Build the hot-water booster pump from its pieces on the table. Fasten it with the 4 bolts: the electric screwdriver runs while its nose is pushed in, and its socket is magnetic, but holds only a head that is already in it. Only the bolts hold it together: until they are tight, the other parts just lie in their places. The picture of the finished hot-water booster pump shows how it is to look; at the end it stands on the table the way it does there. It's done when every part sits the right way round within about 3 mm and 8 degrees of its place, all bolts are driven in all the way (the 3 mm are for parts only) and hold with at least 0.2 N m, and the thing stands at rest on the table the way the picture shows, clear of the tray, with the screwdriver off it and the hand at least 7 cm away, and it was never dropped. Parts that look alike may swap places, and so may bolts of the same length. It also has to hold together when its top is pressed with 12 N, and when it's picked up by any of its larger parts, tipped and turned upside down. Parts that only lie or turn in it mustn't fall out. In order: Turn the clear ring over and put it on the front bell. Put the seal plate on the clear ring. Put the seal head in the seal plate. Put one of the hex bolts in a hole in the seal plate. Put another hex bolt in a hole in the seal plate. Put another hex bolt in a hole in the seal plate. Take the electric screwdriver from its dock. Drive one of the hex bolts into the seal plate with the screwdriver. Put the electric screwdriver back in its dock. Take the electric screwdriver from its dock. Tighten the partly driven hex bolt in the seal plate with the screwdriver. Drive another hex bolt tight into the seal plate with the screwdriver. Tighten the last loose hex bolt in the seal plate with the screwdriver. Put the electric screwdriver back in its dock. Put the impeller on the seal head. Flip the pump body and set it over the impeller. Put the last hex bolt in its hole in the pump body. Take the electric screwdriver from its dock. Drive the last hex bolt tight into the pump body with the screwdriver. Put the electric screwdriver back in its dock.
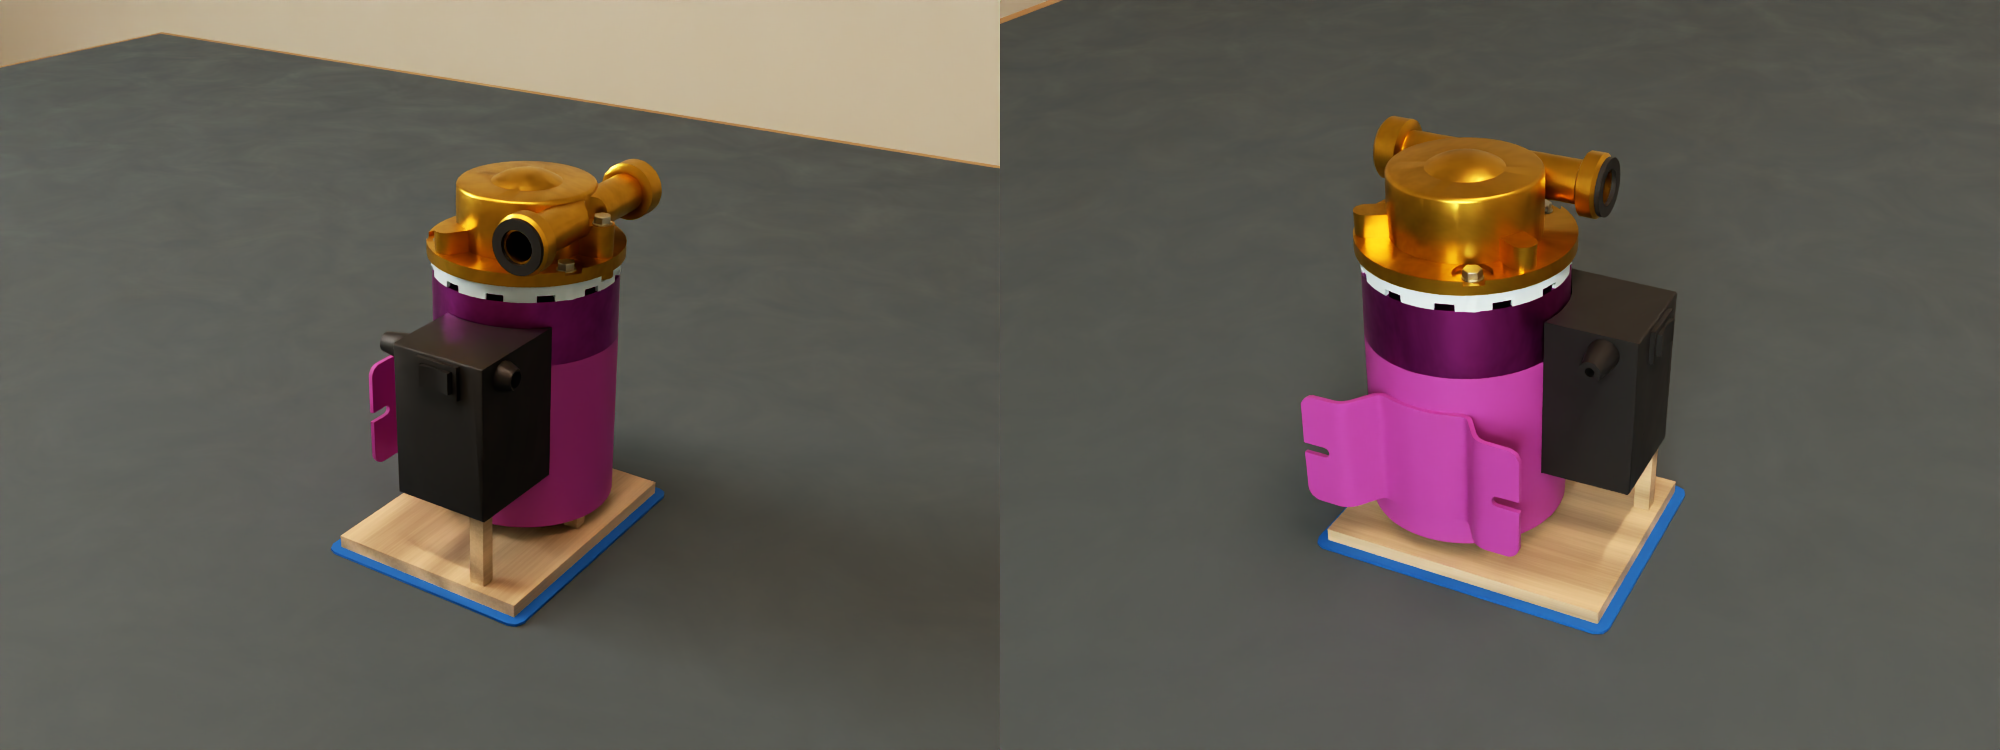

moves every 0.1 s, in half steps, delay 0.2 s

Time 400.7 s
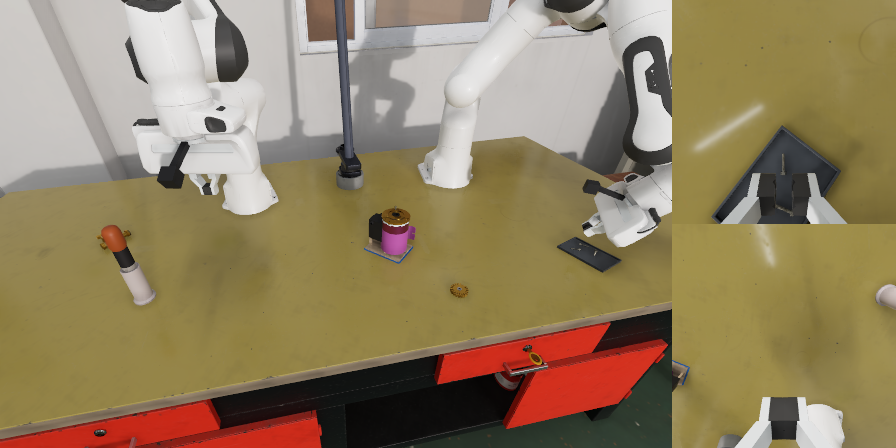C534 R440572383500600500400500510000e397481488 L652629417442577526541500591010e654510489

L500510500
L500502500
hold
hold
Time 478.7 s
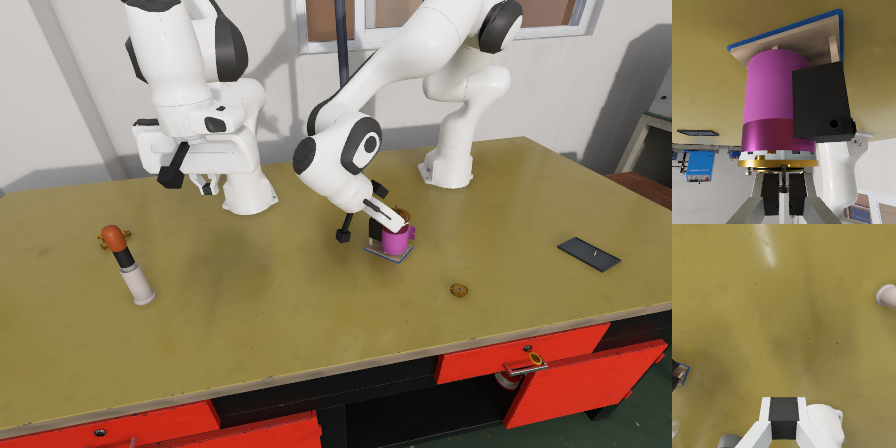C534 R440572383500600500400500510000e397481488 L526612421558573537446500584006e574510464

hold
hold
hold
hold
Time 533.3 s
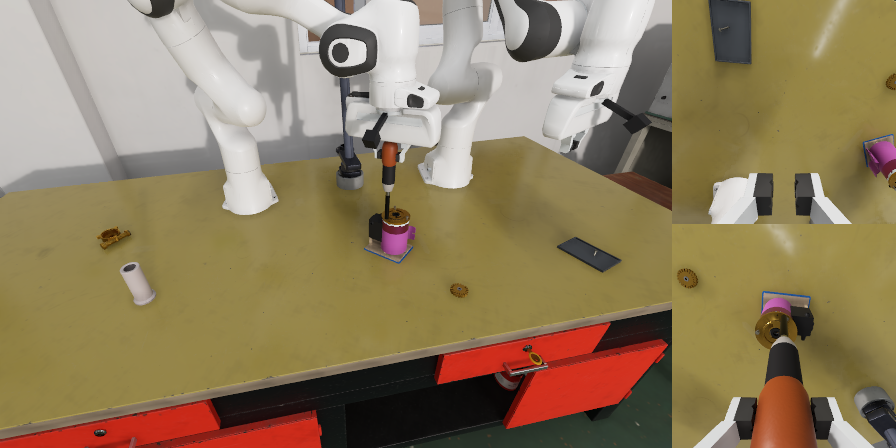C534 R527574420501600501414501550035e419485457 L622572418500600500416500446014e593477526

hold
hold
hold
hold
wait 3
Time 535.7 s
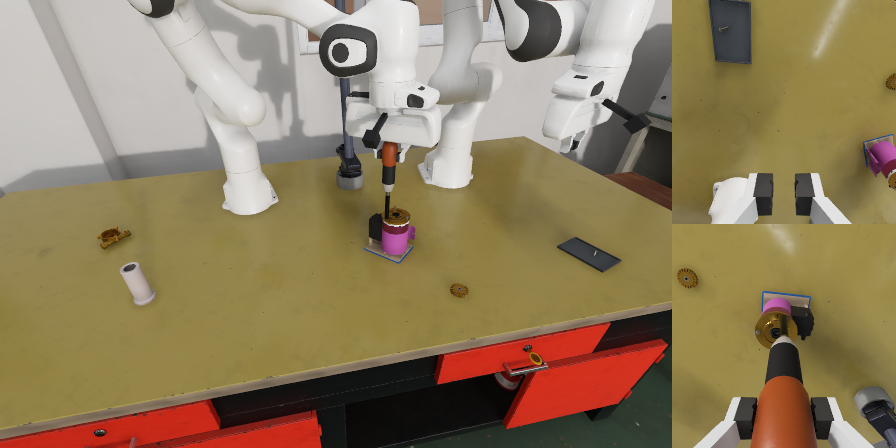C534 R527574420501600501414501550035e419485457 L622572418500600500416500446014e593477526

hold
hold
hold
hold
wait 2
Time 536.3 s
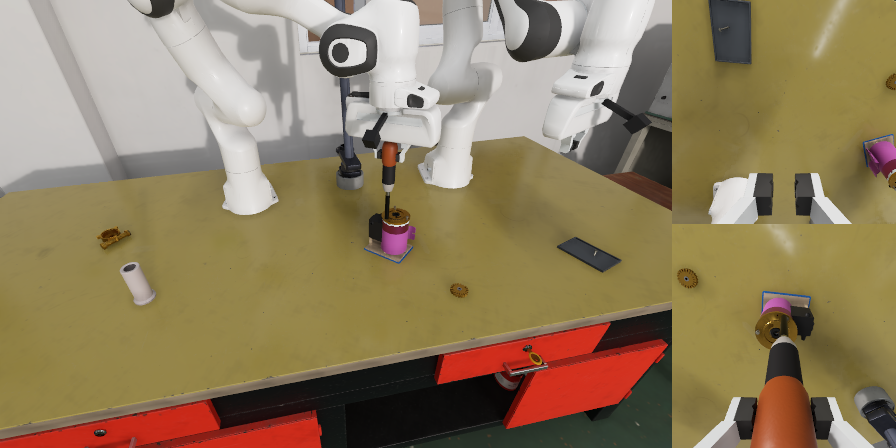C534 R527574420501600501414501550035e419485457 L622572418500600500416500446014e593477526

hold
hold
hold
hold
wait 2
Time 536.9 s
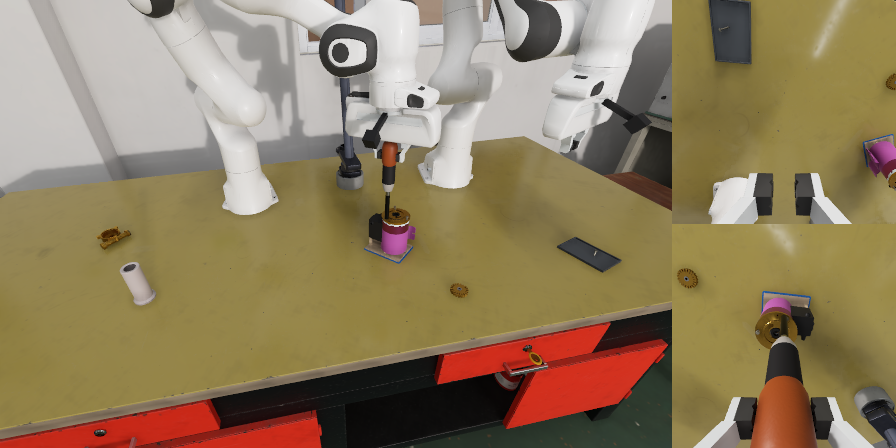C534 R527574420501600501414501550035e419485457 L622572418500600500416500446014e593477526

hold
hold
hold
hold
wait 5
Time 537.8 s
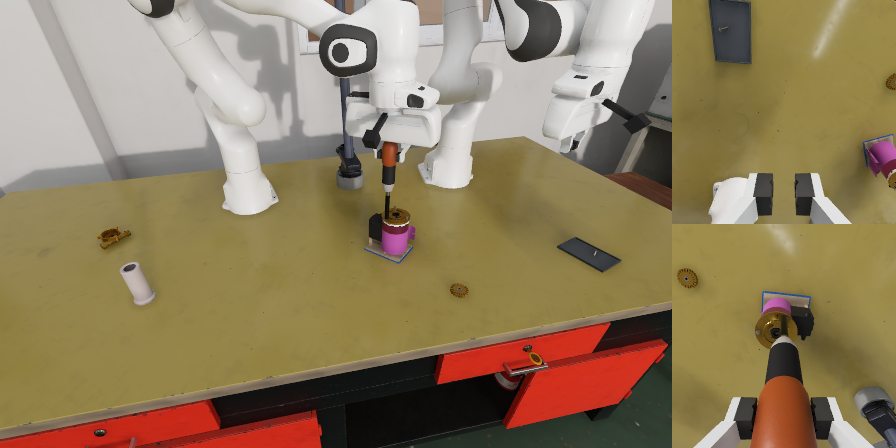C534 R527574420501600501414501550035e419485457 L622572418500600500416500446014e593477526

hold
hold
hold
hold
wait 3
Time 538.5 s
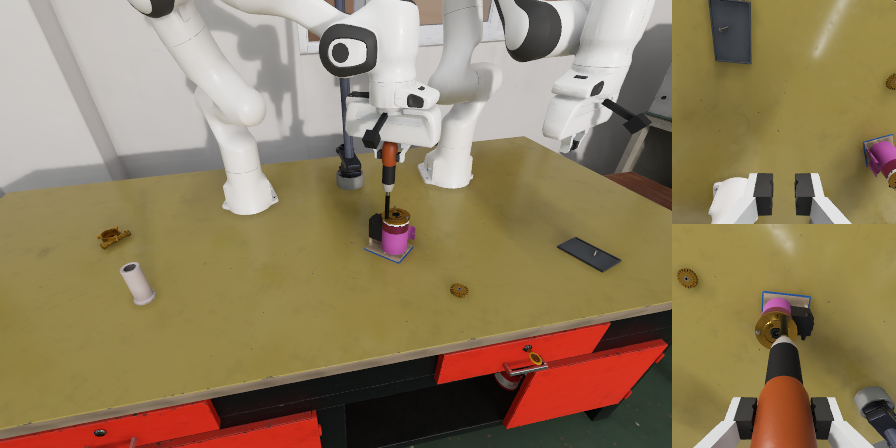C534 R527574420501600501414501550035e419485457 L622572418500600500416500446014e593477526

hold
R498494500
R498476498
R492454495
R481434489
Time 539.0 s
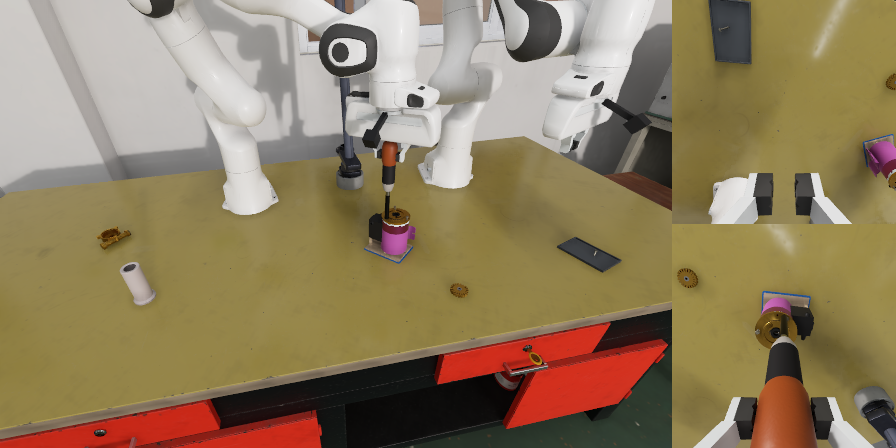C534 R527574420501600501414501550035e418485457 L622572418500600500416500446014e593477526

R459442483
R428468477
R406496472
R396514469 L498500500
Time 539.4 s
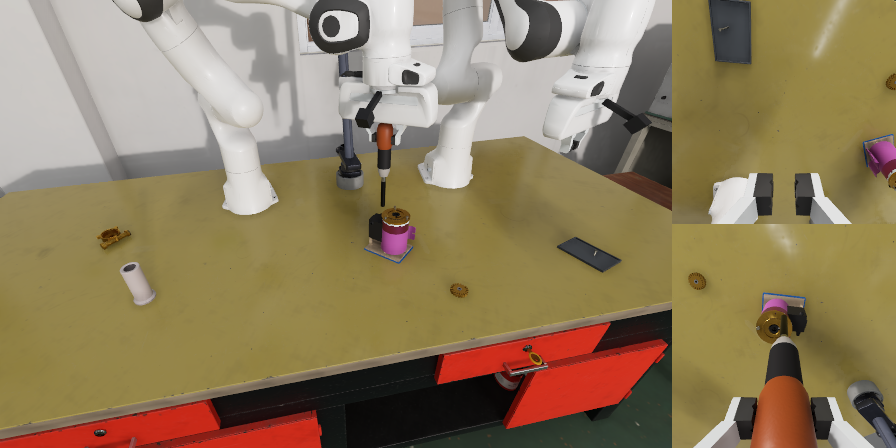C534 R520562418502600500413502550035e405487456 L622572418500600500416500446014e593477526

R394520469
R398518469e421528519 L500500500
R402518468
R404518466
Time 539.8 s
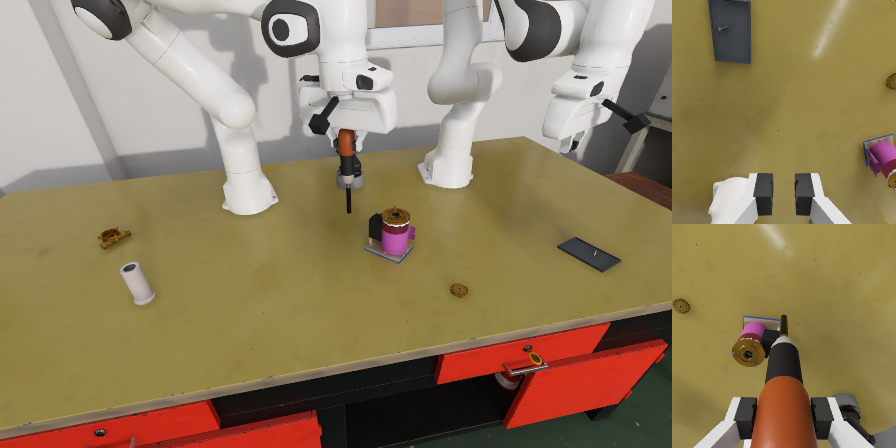C534 R498565411502600501413502550035e386494458 L622572418500600500416500446014e593477526

R404516468e438526532
R404514470
R402512470
R400510469500500502500
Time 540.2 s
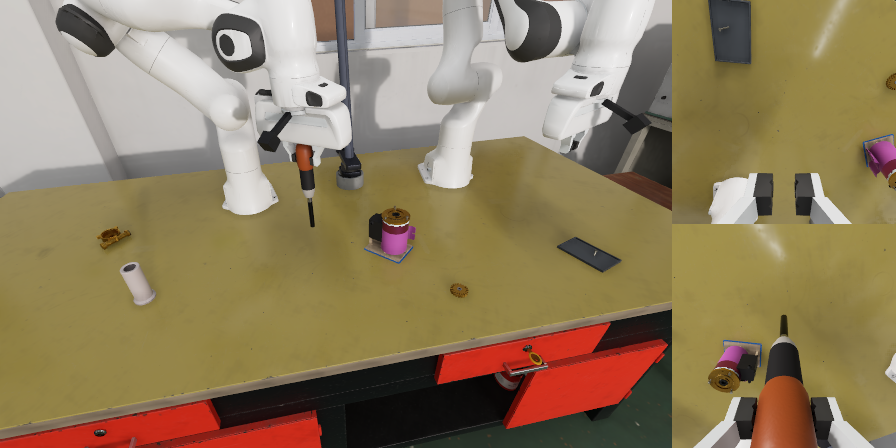C534 R477569404502600501413501550035e372500465 L622572418500600500416500446014e593477526

R398508469e457524547
R398504473
R398500477
R396496481
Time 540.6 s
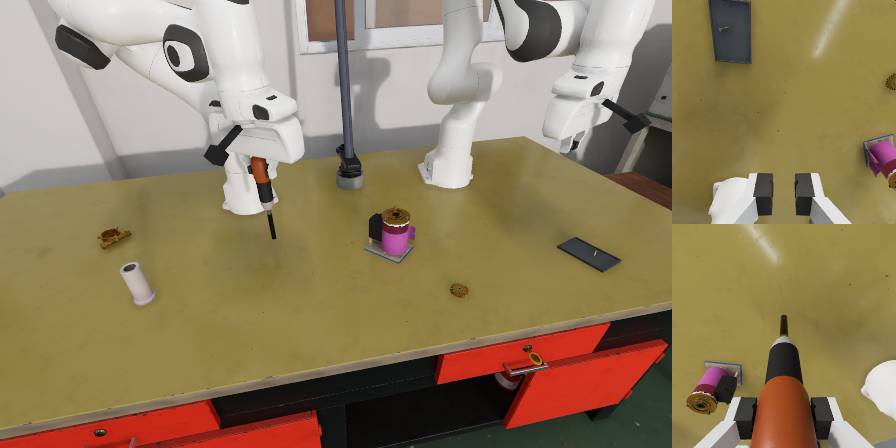C534 R455572398501600501413501550035e361507475 L622572418500600500416500446014e593477526

R395492483
R395490483e480520553
R397488483
R399486483
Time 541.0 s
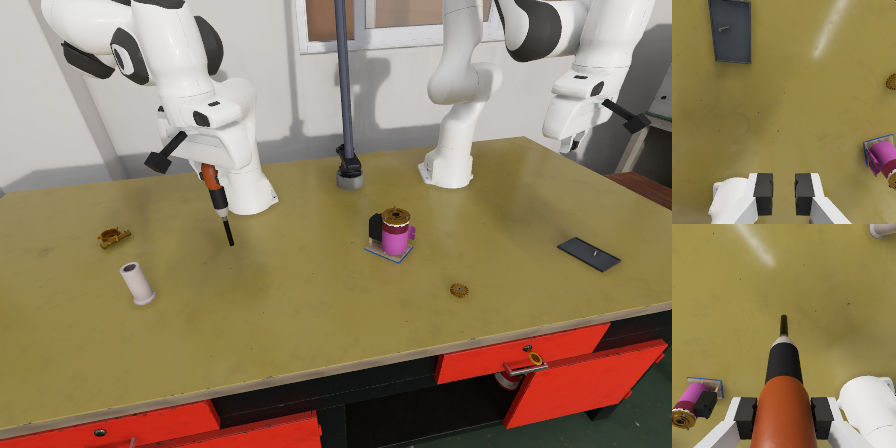C534 R433571393502600501413501549035e354513487 L622572418500600500416500446014e593477526

R399484483
R397482483
R393486481
R393492481
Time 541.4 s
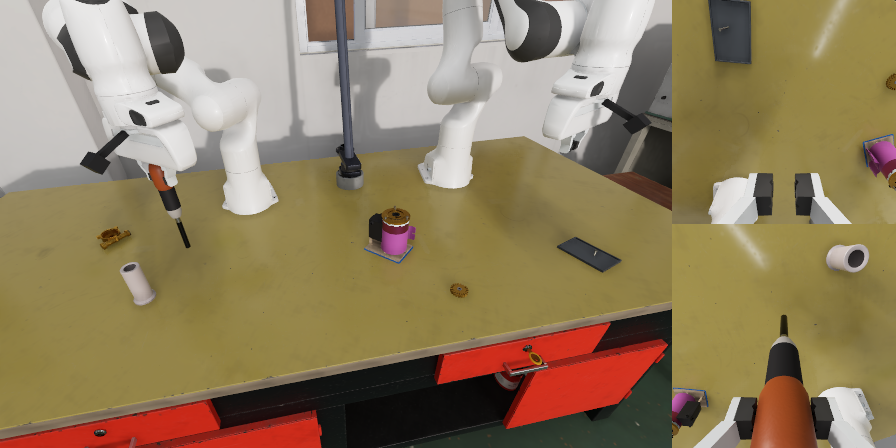C534 R411568390502600501413501549035e351517496 L622572418500600500416500446014e593477526

R399504485502500502500
R407518488
R433530494
R468536498
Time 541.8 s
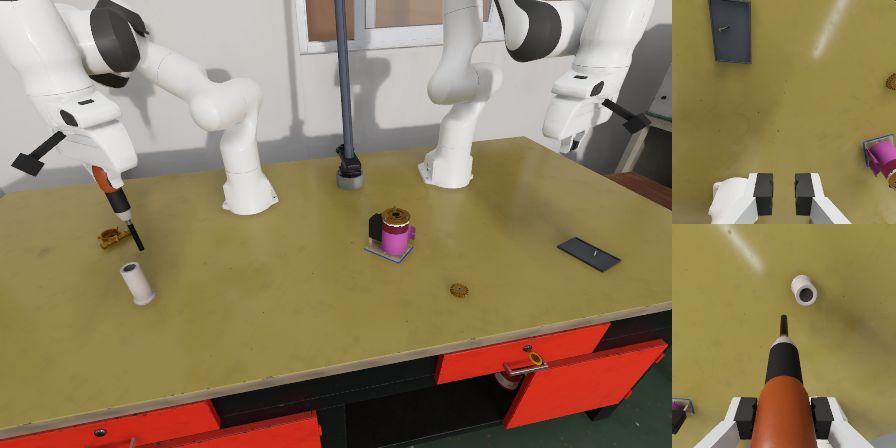C534 R388568386502600502413501549035e350521500 L622572418500600500416500446014e593477526

R494528500
R502512500
hold
R500498500
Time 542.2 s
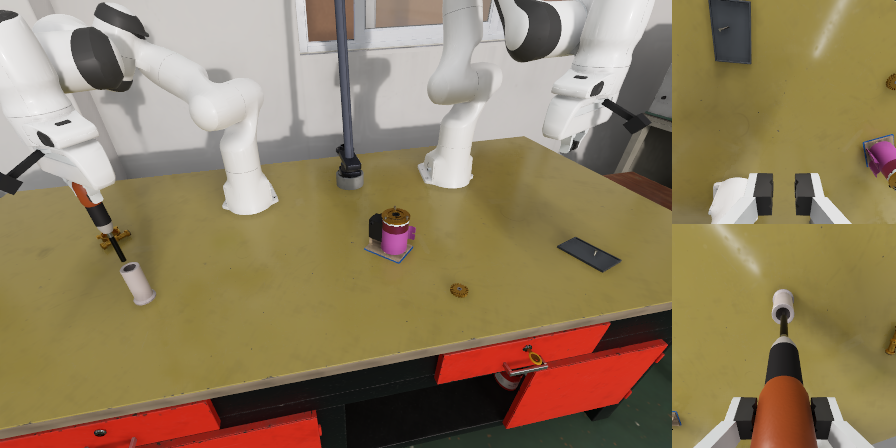C534 R381575386501600502413500550035e349522501 L622572418500600500416500446014e593477526

L500500500
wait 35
R502506500
R504522502
R506540504
R504550504
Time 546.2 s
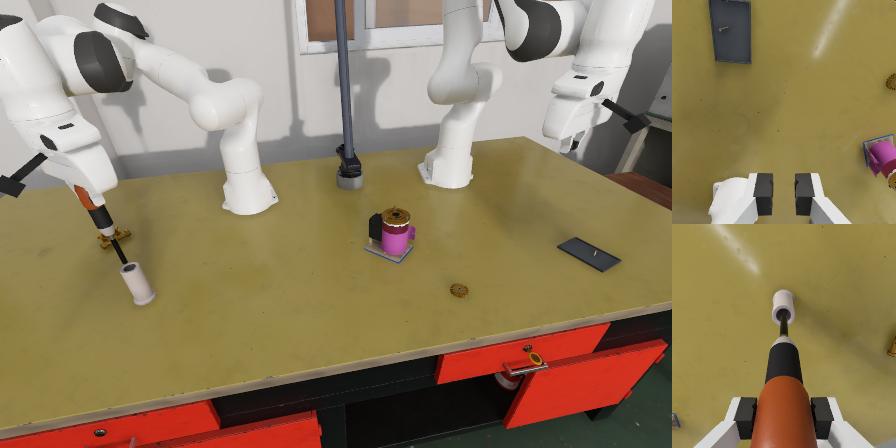C534 R382577386501600502413500550035e349523501 L622572418500600500416500446014e593477526

R502552504
R502550502
R502550500
R502552500
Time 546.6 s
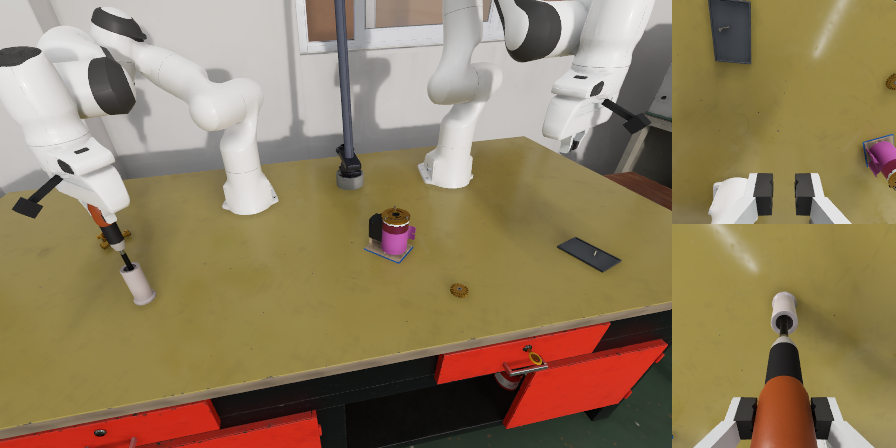C534 R383589387501600502413500550035e348526501 L622572418500600500416500446014e593477526

R500548500
R500536502
R500524500
R500518500
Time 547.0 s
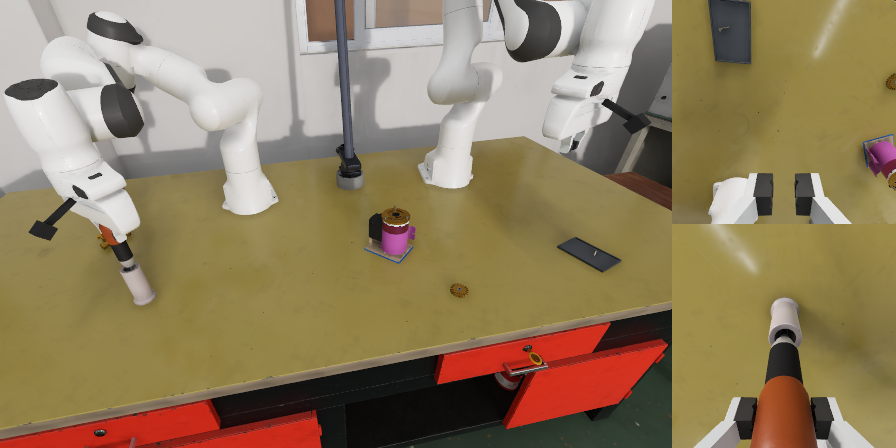C534 R383599387501600502413500550035e347528499 L622572418500600500416500446014e593477526

R502514500500500500500
hold
R504504502
hold
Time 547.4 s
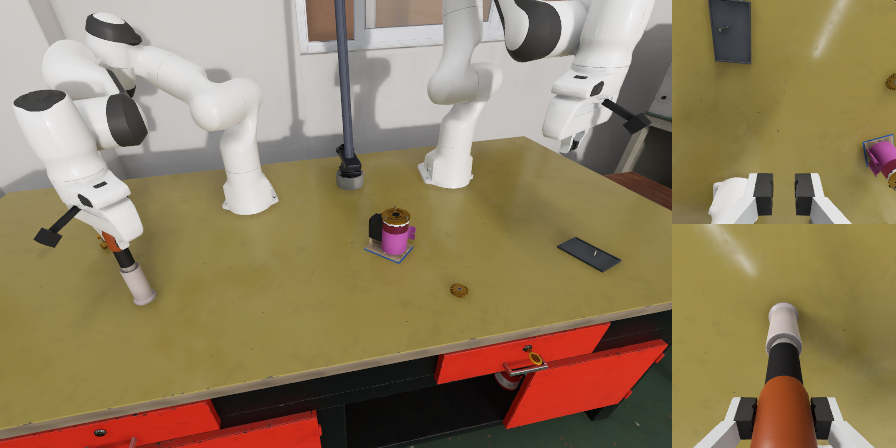C534 R382601387499600501413499550035e346528499 L622572418500600500416500446014e593477526

hold
hold
R504506502502500498515
R504506502502500498511
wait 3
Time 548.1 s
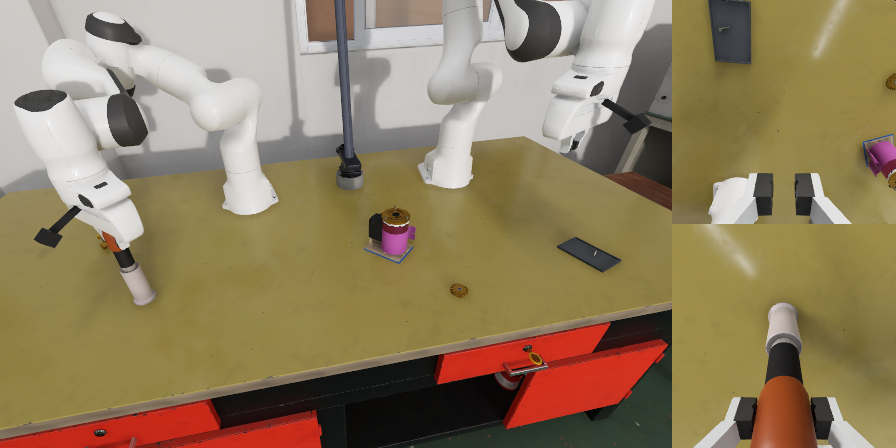C534 R382601387499600501413499550035e347528498 L622572418500600500416500446014e593477526

hold
hold
hold
hold
hold
